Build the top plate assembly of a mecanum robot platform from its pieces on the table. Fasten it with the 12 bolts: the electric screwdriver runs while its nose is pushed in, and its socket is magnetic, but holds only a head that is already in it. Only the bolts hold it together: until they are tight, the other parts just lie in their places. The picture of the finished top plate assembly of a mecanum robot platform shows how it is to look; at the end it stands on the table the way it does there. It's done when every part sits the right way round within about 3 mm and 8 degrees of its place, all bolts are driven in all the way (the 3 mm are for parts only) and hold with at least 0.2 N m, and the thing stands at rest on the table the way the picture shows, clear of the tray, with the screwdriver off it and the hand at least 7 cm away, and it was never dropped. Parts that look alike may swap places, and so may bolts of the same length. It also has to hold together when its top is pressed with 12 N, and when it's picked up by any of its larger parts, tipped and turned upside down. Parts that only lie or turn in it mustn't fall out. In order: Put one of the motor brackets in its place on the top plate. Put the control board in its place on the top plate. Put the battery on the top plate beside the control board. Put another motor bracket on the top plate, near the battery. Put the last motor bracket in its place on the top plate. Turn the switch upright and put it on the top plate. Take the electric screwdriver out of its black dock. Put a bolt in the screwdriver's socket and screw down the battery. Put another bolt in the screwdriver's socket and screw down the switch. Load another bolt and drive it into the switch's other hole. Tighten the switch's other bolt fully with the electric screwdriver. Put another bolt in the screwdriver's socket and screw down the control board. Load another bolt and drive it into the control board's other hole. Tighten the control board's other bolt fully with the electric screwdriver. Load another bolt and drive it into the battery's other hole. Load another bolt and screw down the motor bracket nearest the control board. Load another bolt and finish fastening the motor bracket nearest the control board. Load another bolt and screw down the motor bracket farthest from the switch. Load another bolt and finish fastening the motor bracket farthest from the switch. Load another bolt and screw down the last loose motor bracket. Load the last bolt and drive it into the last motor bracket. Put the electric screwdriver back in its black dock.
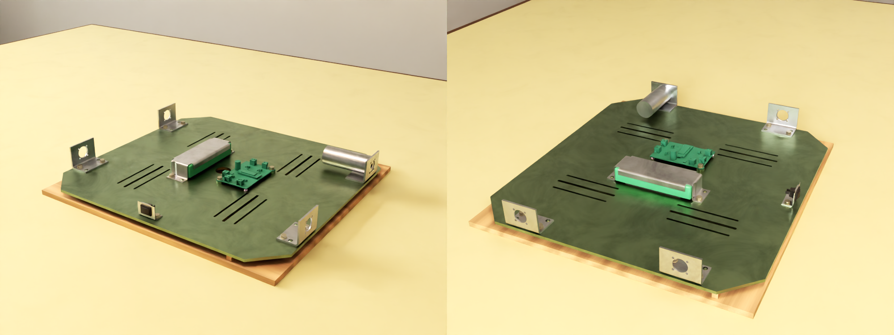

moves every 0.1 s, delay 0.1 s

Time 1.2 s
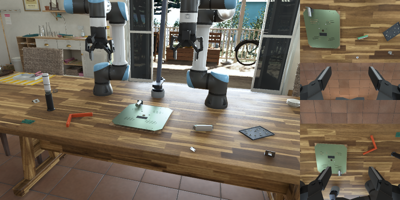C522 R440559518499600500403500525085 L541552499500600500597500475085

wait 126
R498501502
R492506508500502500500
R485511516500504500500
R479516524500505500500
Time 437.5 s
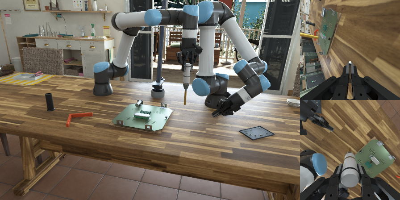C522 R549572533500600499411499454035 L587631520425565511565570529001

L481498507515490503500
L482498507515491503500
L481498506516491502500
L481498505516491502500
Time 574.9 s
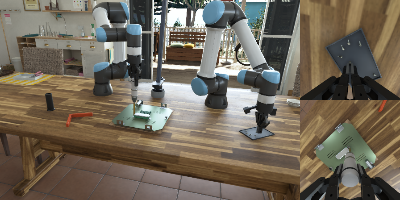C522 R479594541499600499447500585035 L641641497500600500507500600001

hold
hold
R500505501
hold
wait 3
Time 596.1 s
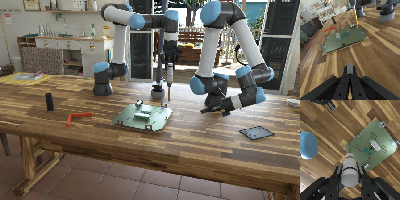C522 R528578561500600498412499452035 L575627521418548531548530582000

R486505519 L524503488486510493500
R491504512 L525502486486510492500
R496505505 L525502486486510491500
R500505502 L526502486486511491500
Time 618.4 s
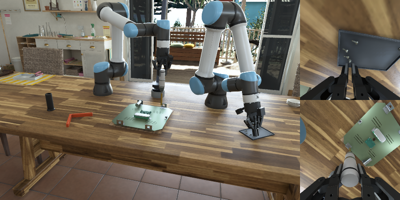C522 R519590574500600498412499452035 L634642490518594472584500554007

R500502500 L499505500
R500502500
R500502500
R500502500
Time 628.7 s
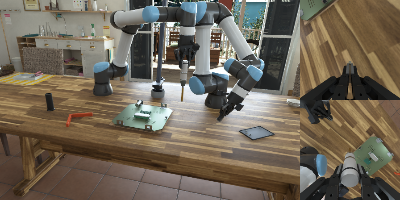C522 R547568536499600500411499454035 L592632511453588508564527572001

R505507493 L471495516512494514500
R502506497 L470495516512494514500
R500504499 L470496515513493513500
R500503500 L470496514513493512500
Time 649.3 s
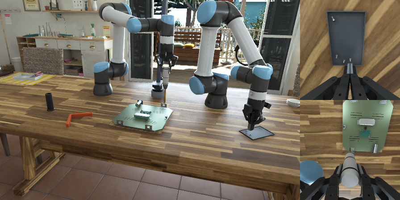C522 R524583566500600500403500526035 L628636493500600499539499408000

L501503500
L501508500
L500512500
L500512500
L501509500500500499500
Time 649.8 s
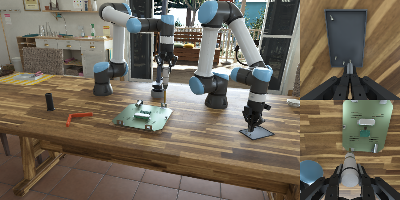C522 R524583566500600500403500526035 L628639493500600500539500408000

L501506500
L500505500
L500504500
L500503500
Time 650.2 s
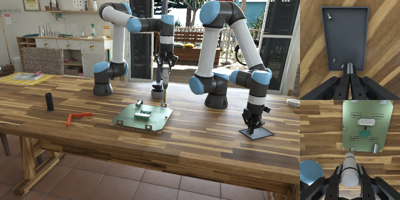C522 R524583566500600500403500526035 L628642493501600500539499408000

hold
hold
hold
hold
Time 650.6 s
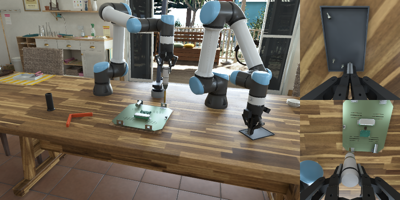C522 R524583566500600500403500526035 L628642493501600500539499408000

hold
hold
L502502500
L504502500
L505502500
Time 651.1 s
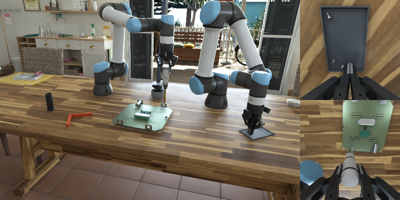C522 R524583566500600500403500526035 L629642493501600500539499408000

L505502500
L505502500
L504502500
L499500500
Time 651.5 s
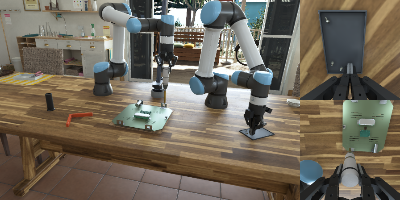C522 R524583566500600500403500526035 L631642493501600500538499408000

hold
hold
hold
hold
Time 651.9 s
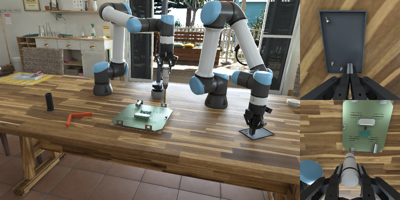C522 R524583566500600500403500526035 L630642493501600500539499408000

hold
L501501500
L503502499
hold
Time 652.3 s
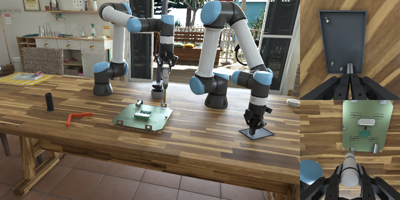C522 R524583566500600500403500526035 L631642493501600500539499408000

L501502500
hold
L500500500
hold
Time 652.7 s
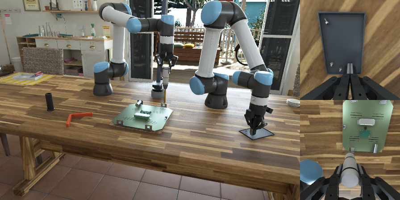C522 R524583566500600500403500526035 L631642492501600500539499408000

hold
hold
hold
hold
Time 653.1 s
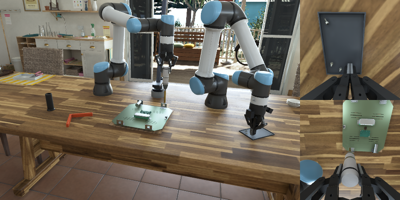C522 R524583566500600500403500526035 L631642492501600500539499408000

hold
hold
hold
hold
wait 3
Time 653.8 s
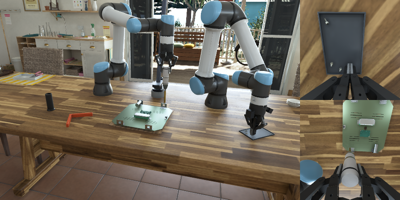C522 R524583566500600500403500526035 L631642492501600500539499408000

hold
hold
hold
hold
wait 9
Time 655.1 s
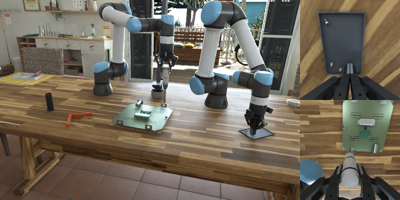C522 R524583566500600500403500526035 L631642492501600500539499408000

hold
hold
hold
hold
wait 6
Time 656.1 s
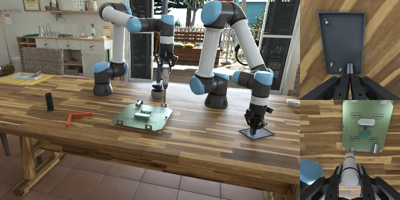C522 R524583566500600500403500526035 L631642492501600500539499408000

hold
hold
hold
hold
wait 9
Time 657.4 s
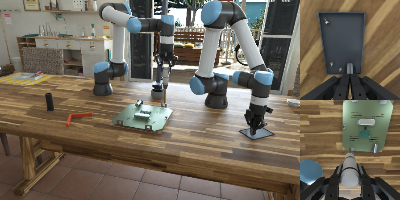C522 R524583566500600500403500526035 L631642492501600500539499408000

hold
hold
hold
hold
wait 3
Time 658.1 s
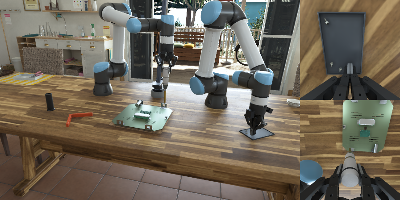C522 R524583566500600500403500526035 L631642492501600500539499408000

hold
hold
hold
hold
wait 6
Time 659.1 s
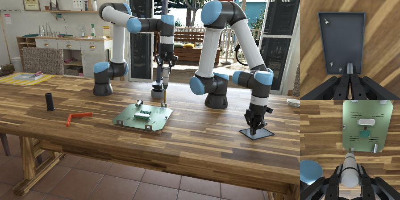C522 R524583566500600500403500526035 L631642492501600500539499408000

hold
hold
hold
hold
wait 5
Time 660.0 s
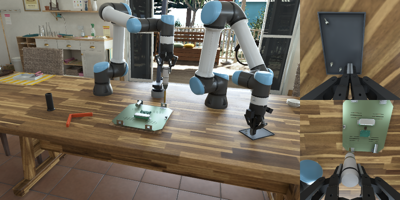C522 R524583566500600500403500526035 L631642492501600500539499408000

hold
hold
hold
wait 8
L500500500
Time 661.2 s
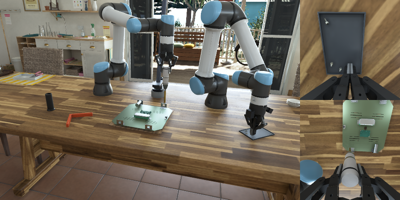C522 R524583566500600500403500526035 L631642492501600500539499408000

L500498500
L499495499500499500514
L497490499500498500510
L495489499500497500500
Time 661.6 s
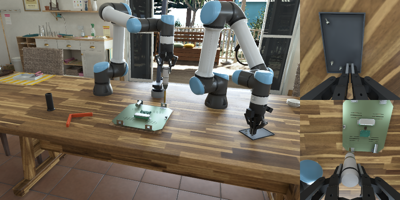C522 R524583566500600500403500526035 L631641492501600500540499408015

L494493498500496500500
L494497498500496501500
L495499498500497501500
L497499499500498500500
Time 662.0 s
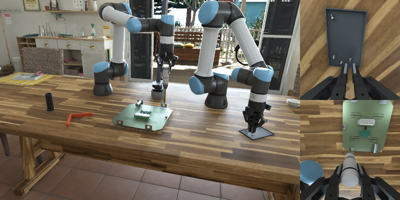C522 R524583566500600500403500526035 L629638491500600499544499410010

L498500500
hold
L499500500
hold
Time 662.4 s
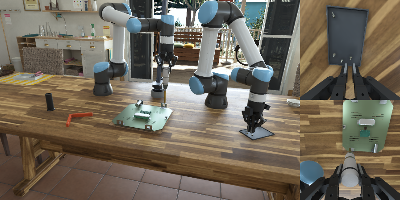C522 R524583566500600500403500526035 L628638491501600500546499411010

hold
hold
hold
hold
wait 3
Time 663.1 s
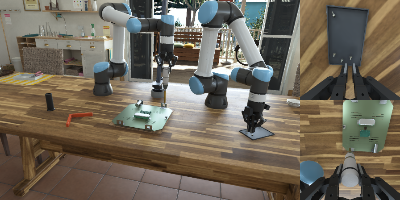C522 R524583566500600500403500526035 L628638491501600500546499411010

hold
hold
hold
hold
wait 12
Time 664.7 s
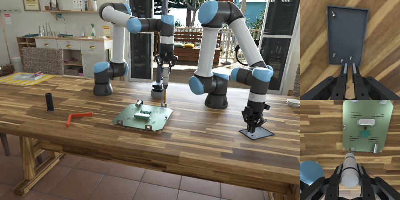C522 R524583566500600500403500526035 L628638491501600500546499411010

hold
hold
hold
hold
hold
